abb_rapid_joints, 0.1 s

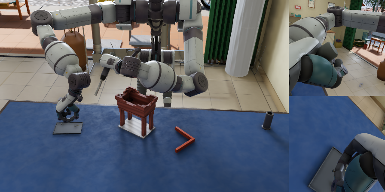R joints 121 60 -116 106 67 -88 129, 657 -412 825, -12 18 -98, 15 -97 -20, 0, tips 25 50 132, 28 66 135, 9 56 79. L joints 81 6 -46 92 113 -90 -9, 507 -211 1080, -73 -11 -67, 13 95 -30, 0, tips 47 -80 125, 30 -52 81, 8 -50 80. Torso joints 435. Base. Camera 1868 71 1803, -83 -7 -55, -8 100 0
T_ROB_R: MoveAbsJ [121.0,60.4,-115.8,106.2,67.4,-87.8,129.0], vmax, fine, tool0;
T_ROB_R: g_MoveTo 0.0;
T_ROB_R: Set_thumb [25.0,50.3,132.2];
T_ROB_R: Set_index [27.9,66.1,134.6];
T_ROB_R: Set_middle [9.0,55.7,78.6];
T_ROB_L: MoveAbsJ [80.6,5.8,-46.1,91.7,112.8,-90.2,-9.4], vmax, fine, tool0;
T_ROB_L: g_MoveTo 0.0;
T_ROB_L: Set_thumb [47.5,-80.2,125.4];
T_ROB_L: Set_index [29.7,-51.7,80.6];
T_ROB_L: Set_middle [7.6,-50.2,80.5];
Set_torso [434.9];
Set_base [0.0,0.0,0.0];

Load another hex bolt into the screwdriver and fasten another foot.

T_ROB_R: MoveAbsJ [121.3,60.5,-114.5,104.0,72.0,-86.4,120.4], vmax, fine, tool0;
T_ROB_R: Set_thumb [26.2,57.5,128.4];
T_ROB_R: Set_index [29.8,58.0,128.6];
T_ROB_R: Set_middle [9.0,55.5,78.8];
T_ROB_L: MoveAbsJ [80.7,5.8,-46.2,91.8,112.6,-90.2,-9.5], vmax, fine, tool0;
T_ROB_L: Set_thumb [44.4,-92.2,116.4];
T_ROB_L: Set_index [30.1,-56.6,68.6];
T_ROB_L: Set_middle [7.7,-56.2,73.4];
Set_base [0.0,0.2,0.0];
